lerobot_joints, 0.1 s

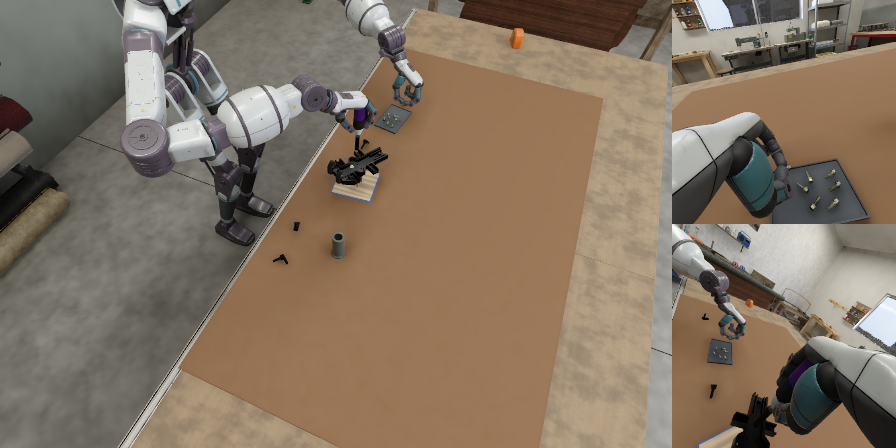R joints 80 58 -70 117 65 -43 13, 674 -116 1017, 16 17 -97, 66 72 23, 25, tips 22 37 152, 33 82 154, 9 83 154. L joints 52 57 -51 98 56 -41 43, 713 285 811, -3 -38 -92, -100 0 3, 0, tips 25 -50 132, 28 -68 135, 9 -56 79. Torso joints 510. Base. Camera 1088 -1178 2033, -25 54 -80, 91 41 0
{"right_j1.pos": 80.4, "right_j2.pos": 57.5, "right_j3.pos": -69.9, "right_j4.pos": 116.7, "right_j5.pos": 64.9, "right_j6.pos": -43.4, "right_j7.pos": 12.8, "right_grip.pos": 21, "right_thumb_x.pos": 21.5, "right_thumb_y.pos": 37.1, "right_thumb_z.pos": 152.1, "right_index_x.pos": 33.1, "right_index_y.pos": 82.3, "right_index_z.pos": 153.6, "right_middle_x.pos": 9.1, "right_middle_y.pos": 82.9, "right_middle_z.pos": 153.6, "left_j1.pos": 51.7, "left_j2.pos": 56.7, "left_j3.pos": -51.3, "left_j4.pos": 97.6, "left_j5.pos": 55.8, "left_j6.pos": -41.3, "left_j7.pos": 43.3, "left_grip.pos": 0, "left_thumb_x.pos": 24.8, "left_thumb_y.pos": -49.5, "left_thumb_z.pos": 132.3, "left_index_x.pos": 28.1, "left_index_y.pos": -67.6, "left_index_z.pos": 134.6, "left_middle_x.pos": 8.9, "left_middle_y.pos": -55.9, "left_middle_z.pos": 78.6, "t1.pos": 510.1, "forward.pos": 0.0, "left.pos": 0.0, "turn_left.pos": 0.0}

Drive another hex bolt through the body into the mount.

{"right_j1.pos": 84.6, "right_j2.pos": 53.6, "right_j3.pos": -69.7, "right_j4.pos": 115.4, "right_j5.pos": 67.1, "right_j6.pos": -48.4, "right_j7.pos": 15.1, "right_grip.pos": 8, "right_thumb_x.pos": 23.6, "right_thumb_y.pos": 59.2, "right_thumb_z.pos": 144.3, "right_index_x.pos": 31.8, "right_index_y.pos": 70.6, "right_index_z.pos": 149.9, "right_middle_x.pos": 9.1, "right_middle_y.pos": 72.0, "right_middle_z.pos": 149.5, "left_j1.pos": 52.1, "left_j2.pos": 56.2, "left_j3.pos": -50.6, "left_j4.pos": 95.1, "left_j5.pos": 78.0, "left_j6.pos": -36.0, "left_j7.pos": 28.7, "left_grip.pos": 0, "left_thumb_x.pos": 25.6, "left_thumb_y.pos": -56.5, "left_thumb_z.pos": 129.1, "left_index_x.pos": 29.5, "left_index_y.pos": -59.5, "left_index_z.pos": 129.4, "left_middle_x.pos": 8.9, "left_middle_y.pos": -55.1, "left_middle_z.pos": 79.3, "t1.pos": 510.9, "forward.pos": -0.1, "left.pos": 0.0, "turn_left.pos": 0.0}
